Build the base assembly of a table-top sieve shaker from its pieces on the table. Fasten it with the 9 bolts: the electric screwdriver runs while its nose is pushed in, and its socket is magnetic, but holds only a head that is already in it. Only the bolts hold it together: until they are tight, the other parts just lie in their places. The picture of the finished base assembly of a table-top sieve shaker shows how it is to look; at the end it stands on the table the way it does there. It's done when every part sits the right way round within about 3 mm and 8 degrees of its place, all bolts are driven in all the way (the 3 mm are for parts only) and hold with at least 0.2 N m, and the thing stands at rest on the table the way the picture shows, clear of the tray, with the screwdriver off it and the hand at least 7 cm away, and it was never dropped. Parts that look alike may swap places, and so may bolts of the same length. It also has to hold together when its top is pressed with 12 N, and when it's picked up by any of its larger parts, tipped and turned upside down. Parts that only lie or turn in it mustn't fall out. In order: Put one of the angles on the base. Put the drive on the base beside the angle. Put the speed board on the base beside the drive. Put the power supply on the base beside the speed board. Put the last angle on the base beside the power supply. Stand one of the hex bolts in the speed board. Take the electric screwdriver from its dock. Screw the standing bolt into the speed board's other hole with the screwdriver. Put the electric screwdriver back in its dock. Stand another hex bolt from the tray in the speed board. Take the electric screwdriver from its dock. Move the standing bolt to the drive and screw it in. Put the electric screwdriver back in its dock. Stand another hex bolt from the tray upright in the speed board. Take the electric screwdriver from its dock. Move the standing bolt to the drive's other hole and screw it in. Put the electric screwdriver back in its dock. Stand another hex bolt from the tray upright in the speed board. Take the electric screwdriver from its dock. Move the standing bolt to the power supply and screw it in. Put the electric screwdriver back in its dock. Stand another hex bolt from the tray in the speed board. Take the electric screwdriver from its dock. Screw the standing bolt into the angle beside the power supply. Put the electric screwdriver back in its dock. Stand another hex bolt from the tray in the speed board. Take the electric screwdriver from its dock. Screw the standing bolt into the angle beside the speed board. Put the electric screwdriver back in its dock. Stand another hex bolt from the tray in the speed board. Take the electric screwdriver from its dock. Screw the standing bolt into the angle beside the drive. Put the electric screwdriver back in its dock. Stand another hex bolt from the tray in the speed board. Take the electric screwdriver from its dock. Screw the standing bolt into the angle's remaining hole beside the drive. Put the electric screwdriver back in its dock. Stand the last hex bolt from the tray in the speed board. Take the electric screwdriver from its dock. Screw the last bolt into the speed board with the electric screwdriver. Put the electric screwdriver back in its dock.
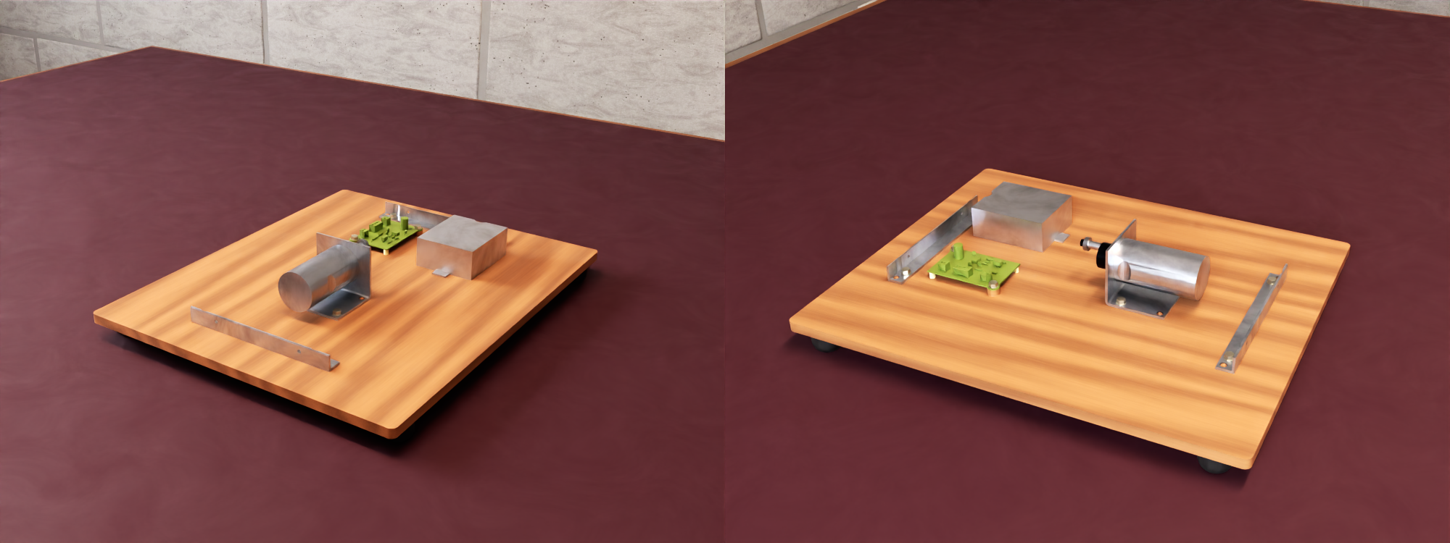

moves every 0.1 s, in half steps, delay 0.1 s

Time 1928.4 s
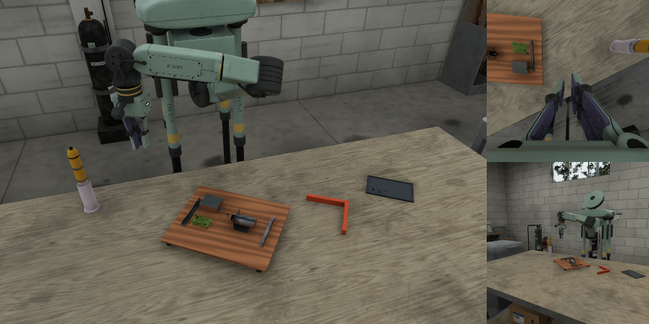C536 R433637464501600500402501521012e522596480

R601520507502472499500
R601516507500472500500
R599518508500472500500e570532575
R600522510501470497500
